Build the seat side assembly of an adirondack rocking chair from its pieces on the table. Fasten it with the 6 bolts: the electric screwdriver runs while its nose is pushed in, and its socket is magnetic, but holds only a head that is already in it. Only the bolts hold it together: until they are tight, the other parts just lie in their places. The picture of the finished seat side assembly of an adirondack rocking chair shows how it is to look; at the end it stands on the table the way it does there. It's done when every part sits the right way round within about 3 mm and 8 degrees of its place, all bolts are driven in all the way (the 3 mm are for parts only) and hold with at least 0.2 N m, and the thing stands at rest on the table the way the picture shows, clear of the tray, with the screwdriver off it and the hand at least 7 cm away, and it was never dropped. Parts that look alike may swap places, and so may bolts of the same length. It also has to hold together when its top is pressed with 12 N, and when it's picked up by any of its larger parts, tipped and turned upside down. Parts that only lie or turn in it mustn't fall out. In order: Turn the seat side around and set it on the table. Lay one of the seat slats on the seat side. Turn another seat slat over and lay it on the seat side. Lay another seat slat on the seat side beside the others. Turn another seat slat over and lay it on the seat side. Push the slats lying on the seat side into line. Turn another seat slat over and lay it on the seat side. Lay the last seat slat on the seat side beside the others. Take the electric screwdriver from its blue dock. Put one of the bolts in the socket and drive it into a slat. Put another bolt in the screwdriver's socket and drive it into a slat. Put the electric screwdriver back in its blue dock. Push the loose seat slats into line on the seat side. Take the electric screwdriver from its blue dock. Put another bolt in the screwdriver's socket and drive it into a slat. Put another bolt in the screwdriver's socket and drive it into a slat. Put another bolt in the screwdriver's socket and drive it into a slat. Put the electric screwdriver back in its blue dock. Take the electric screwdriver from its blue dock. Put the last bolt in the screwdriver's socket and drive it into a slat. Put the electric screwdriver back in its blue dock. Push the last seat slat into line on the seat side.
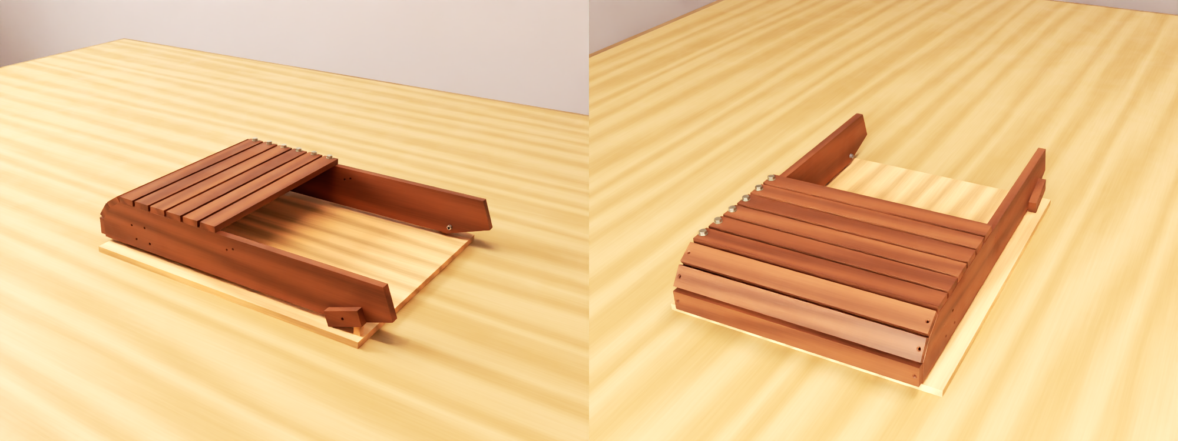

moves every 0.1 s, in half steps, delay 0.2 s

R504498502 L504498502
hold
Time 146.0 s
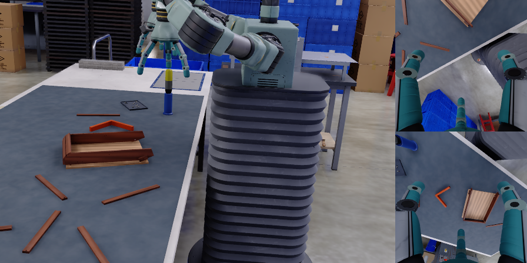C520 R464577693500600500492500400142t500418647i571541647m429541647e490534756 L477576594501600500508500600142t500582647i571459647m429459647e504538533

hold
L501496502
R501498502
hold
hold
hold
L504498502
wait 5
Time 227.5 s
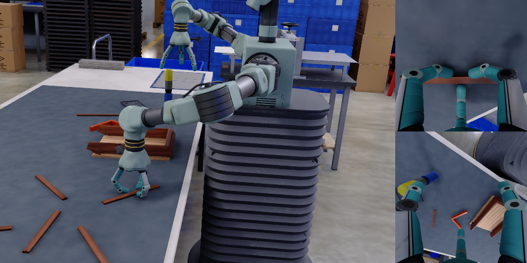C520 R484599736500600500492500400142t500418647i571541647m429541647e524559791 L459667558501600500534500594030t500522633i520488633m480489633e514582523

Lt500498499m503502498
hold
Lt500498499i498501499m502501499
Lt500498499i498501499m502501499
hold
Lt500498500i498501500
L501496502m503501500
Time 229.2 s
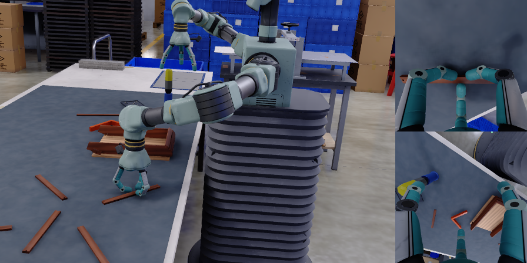C520 R484599736500600500492500400142t500418647i571541647m429541647e524559791 L459666558501600500534500594020t500518631i515492631m483490632e514582523

hold
Lt500498499i498500500
hold
hold
hold
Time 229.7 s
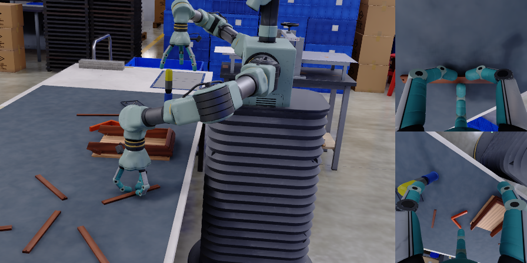C520 R484599736500600500492500400142t500418647i571541647m429541647e524559791 L459666558501600500534500594020t500518632i515492631m483490632e514582523

hold
hold
Lm504503498
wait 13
Li498499500
hold
hold
Li498499499
hold
hold
hold
hold
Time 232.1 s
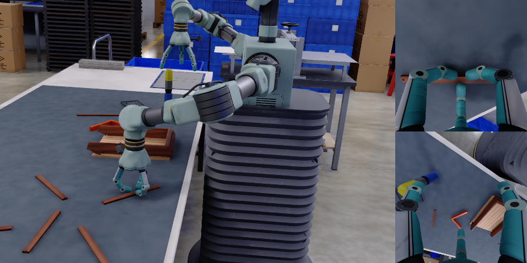C520 R484599736500600500492500400142t500418647i571541647m429541647e524559791 L459666558501600500534500594020t500518632i515492631m483490632e514582523

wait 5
L501494502
L500482503
L501462504
L503436507i498498499
L504410512i498500499
L505388519500498500500e504458499
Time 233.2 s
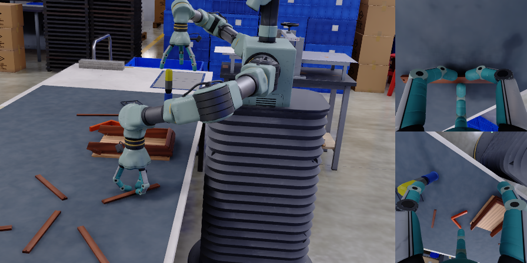C520 R484599736500600500492500400142t500418647i571541647m429541647e524559791 L459663558501600500534500594020t500517632i515492631m483490632e515580523

L504380533499496498500
L505390550499490496500
L508414573499484493500
L511442596498476488500
L515466617499470486500
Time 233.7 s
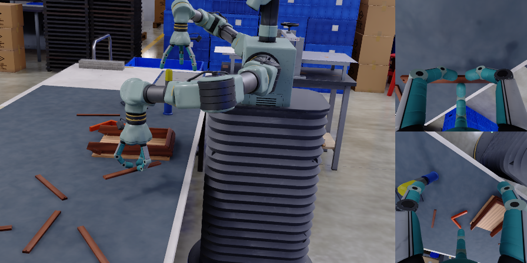C520 R484599736500600500492500400142t500418647i571541647m429541647e524559791 L459643564501600500532500595019t500517632i515492631m483490633e514572523

L516482631497466484500
L517492638497464484500
L518496643497462484500e403494584
L518496643495462484500
L521496643495462484500
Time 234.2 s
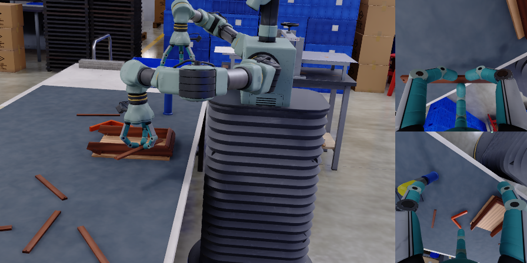C520 R484599736500600500492500400142t500418647i571541647m429541647e524559791 L461637587511599499511500599019t500517632i515492631m483490633e497570535

L519498641495462484500
L519500641495462484500
L518498643492462483500
L521492643492462483500
L521488643492462483500
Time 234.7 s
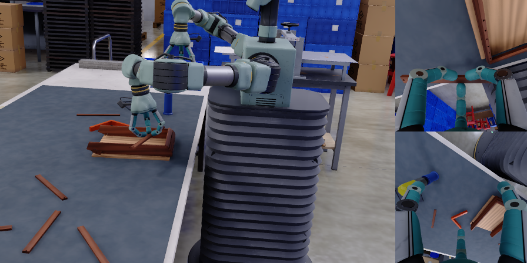C520 R484599736500600500492500400142t500418647i571541647m429541647e524559791 L465637615522598499486504599019t500517632i514492631m483490633e480571555

L521488643490462485500
L520494639490464485500
L514498628489468486500
L511498609491474486500
L506498583492480491500
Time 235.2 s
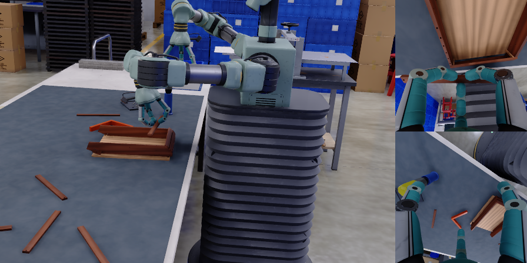C520 R484599737500600500492500400142t500418647i571541647m429541647e524559791 L468636643533594499462514592019t500517632i514492631m483490633e469574579

L503498554496486495500
L503498529499492498500
hold
hold
hold
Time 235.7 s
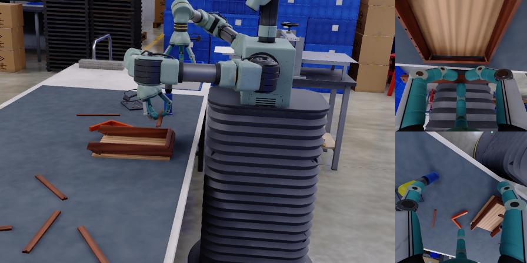C520 R484600737500600500492500400142t500418647i571541647m429541647e524559791 L469636657538592499453520586019t500517632i514492631m483490633e466576590

hold
Lm504502497
hold
hold
Lm504502498
hold
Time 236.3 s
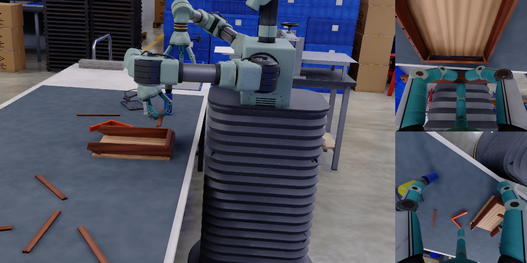C520 R484600737500600500492500400142t500418647i571541647m429541647e524559791 L469636658538592500453520586019t500517632i514492631m483490632e466576590

hold
hold
hold
Lt500498499i498501499
hold
Lm505503497
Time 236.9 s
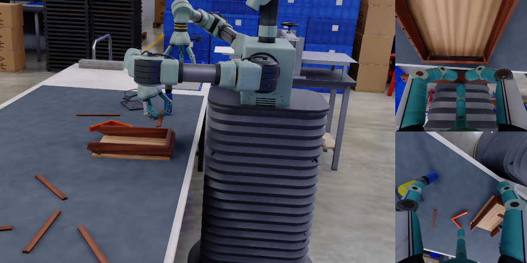C520 R484600737500600500492500400142t500418647i571541647m429541647e524559791 L469636658538592500453520586019t500517632i514492631m483490632e466576590

hold
Li498499499
hold
hold
Li498499500
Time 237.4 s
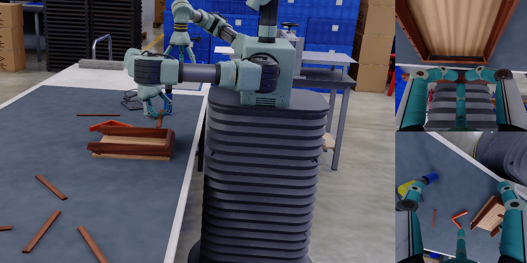C520 R484600737500600500492500400142t500418647i571541647m429541647e524559791 L469636658538592500453520586018t500517632i514493631m483490633e466576590

hold
hold
Lm504504497
hold
hold
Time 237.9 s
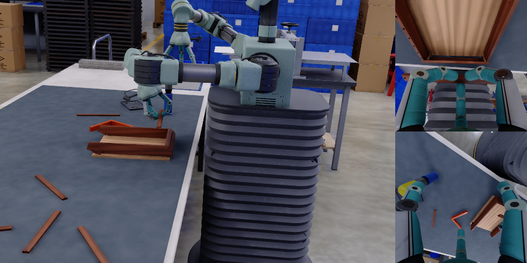C520 R484600737500600500492500400142t500418647i571541647m429541647e524559791 L469636658538592500453520586018t500516631i514493631m483490633e466576590

Li498500499
hold
hold
Lm505503497
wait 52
L503500497
L504510499
L509524498i498499499
L513544494501500502500
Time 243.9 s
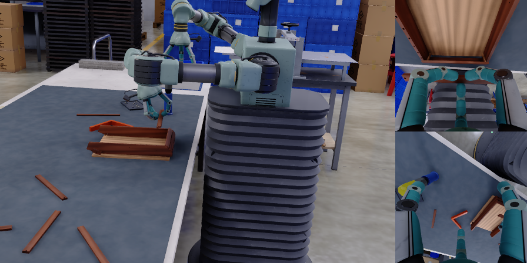C520 R484600737500600500492500400142t500418647i571541647m429541647e524559791 L469636658538592500453520586018t500516632i514493631m483490633e466576590

L517558492
L515566490
L511564491501500502500
L506554495
L503540497
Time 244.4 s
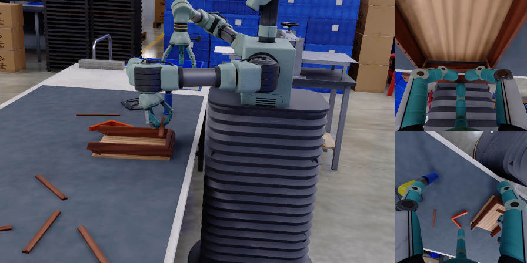C520 R484599737500600500492500400142t500418647i571541647m429541647e524559791 L471647657538593500453519586018t500516631i514493631m483490633e467584589

L503526500
L503514500
hold
Li499500500
hold
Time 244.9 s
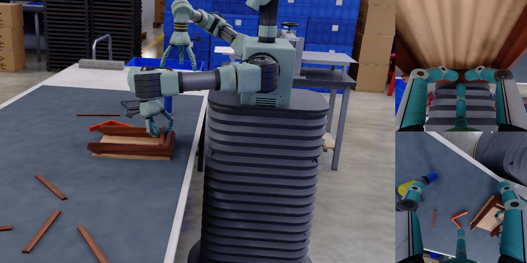C520 R484600737500600500492500400142t500418647i571541647m429541647e524559791 L471653657537593500453519586018t500516631i513493630m483490633e467587589

hold
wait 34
Lm505503498
Lt500501500i501498500m502502498
Lt500504501i504497501m500500499
Lt500505501i505496502m498499500
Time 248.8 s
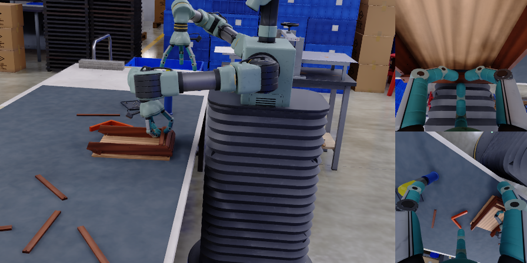C520 R484600737500600500492500400142t500418647i571541647m429541647e524559791 L472653657537593500453519586018t500516631i514493631m483490633e467587589

Lt500505501i505496502m498499500
Li503498502
Lt500504500i504497500m496498500
Li503498500
hold
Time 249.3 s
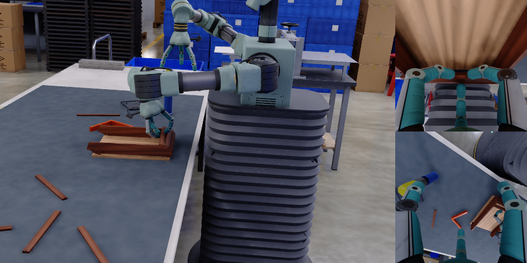C520 R484600737500600500492500400142t500418647i571541647m429541647e524559791 L472653657537593500453519586028t500522632i519489633m481489632e467587589

hold
Lt500504500i503498500m497498500
hold
hold
hold
Lt500505502i505497502m495497502
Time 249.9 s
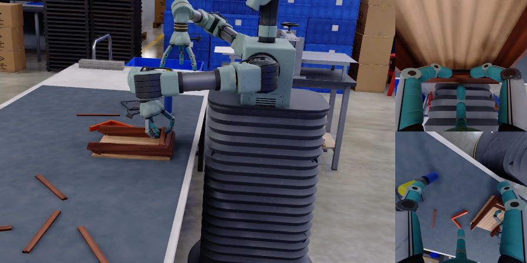C520 R484600737500600500492500400142t500418647i571541647m429541647e524559791 L472653657537593500453519586040t500528632i524486633m476486632e467587589

Lt500508507i512493512m488493512
L502496499t500521514i515492512m485491512
L502492499t500523512i519489510m481489510
L500488500t500519507i516491505m484491505
L502482499
L502480499
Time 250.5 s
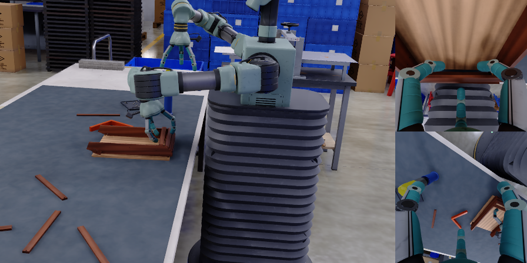C520 R484600737500600500492500400142t500418647i571541647m429541647e524559791 L471653657537593500453519586082t500550646i542476645m458476645e467587589

L505478496t500503499i502499500m498499500
L507480492
L510484484500502500500
L514490479
L514494476
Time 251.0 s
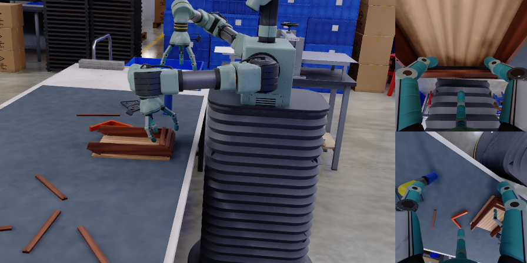C520 R484600737500600500492500400142t500418647i571541647m429541647e524559791 L472650656537593500453519586099t500558646i550471647m450471647e467585588

L514498479
hold
hold
hold
hold
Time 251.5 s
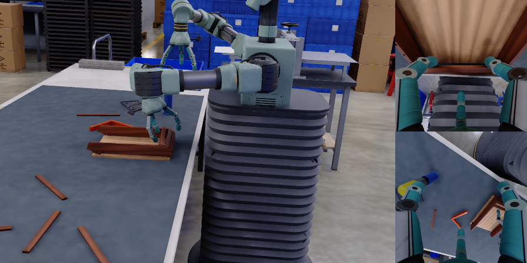C520 R484599736500600500492500400142t500418647i571541647m429541647e524559791 L474649653537593500453519586100t500558646i550471647m450471647e468585585

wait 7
L503498497
L506498498
L510498497
L514498499
L514498499
L513498500
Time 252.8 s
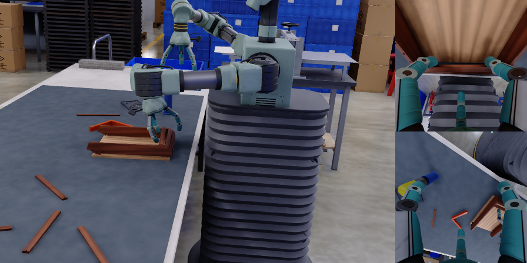C520 R484600737500600500492500400142t500418647i571541647m429541647e524560791 L475649653537593500453519586100t500558646i550471647m450471647e468585585

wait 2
L504498499
hold
L502492499
L496484498
L493472501
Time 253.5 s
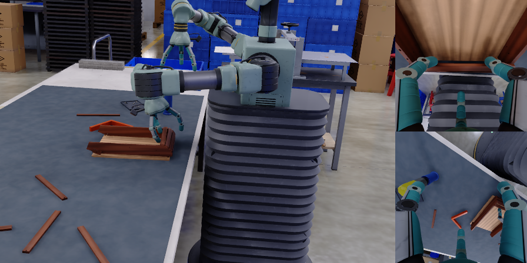C520 R484600737500600500492500400142t500418647i571541647m429541647e524560791 L476649653537593500453519586100t500558646i550471647m450471647e468585585

L493464501
L496458501501500502500
L500456500500500503500t500497501i499500500m501500500
L506460498499500508500t500494501i496502500m504502500
L512468498500502516500t500492500i495503500m505503500
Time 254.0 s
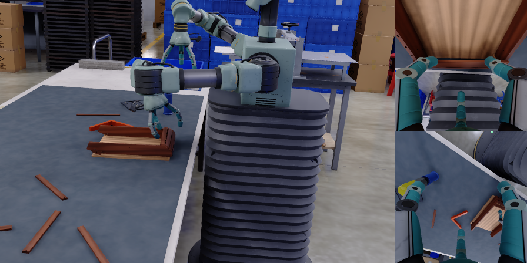C520 R484600737500600500492500400142t500418647i571541647m429541647e524560791 L475644653537593500453519586100t500558646i550471647m450471647e467581585

L516476500500502523500t500490500i490506500m510506500
L520484499501502527500i490506499m510506499
L521486501501500530500t500493499i490506496m510506496
L521488501501500530500t500494497i494503497m506503497e500490500
L521488501501500530500t500488498i488507498m512507498
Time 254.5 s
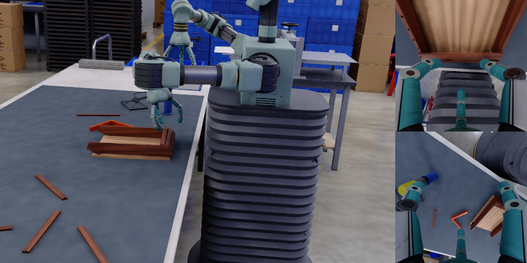C520 R484600737500600500492500400142t500418647i571541647m429541647e524560791 L477639654525597499452513587076t500546647i540477646m460477646e468576584

L520490502501502530500t500480494i478513494m522513494
L518490501500502526500t500477492i473516489m527516489
L516490500500502523500t500477489i472517484m528517484
L512490498t500513502i512493500m488493500
Lt500513501i514492498m486492498
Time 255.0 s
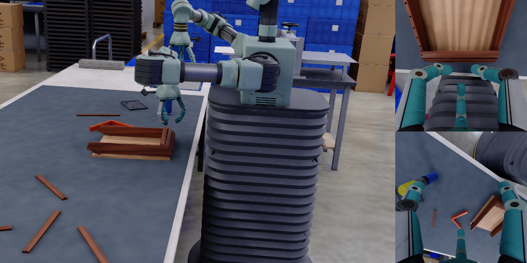C520 R484600737500600500492500400142t500418647i571541647m429541647e524559791 L480637654506600499451503587021t500522639i514492637m486492637e467573585

Lt500509495
Lt500499492
L502498499
hold
hold
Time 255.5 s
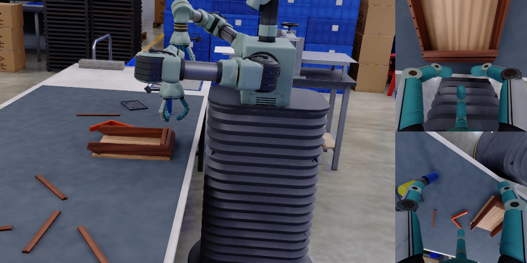C520 R484600737500600500492500400142t500418647i571541647m429541647e524559791 L480636654501600500451501587040t500528633i524486633m476486633e467573586

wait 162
L500498487
L497498474500498500500
L493500449500494500500
L488500425500492500500
L482502399501488502500
L478504381501488502500
